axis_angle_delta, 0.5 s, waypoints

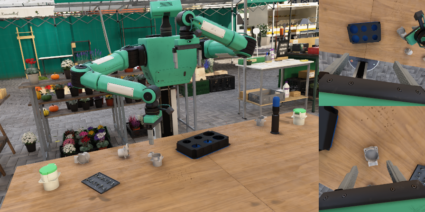R 575 -282 134, -1 0 -100, 77 -64 -1, 71. L 498 -65 442, 0 0 -100, 0 -100 0, 110. Base. Camera 1671 -597 600, -92 29 -27, 32 94 -7

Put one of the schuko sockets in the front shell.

right position: -0.1 0.2 -8.7; rotation: 0.17 -0.63 -0.76 0.5
left position: -0.1 0.0 0.0
base: 0.0 0.0 0.0
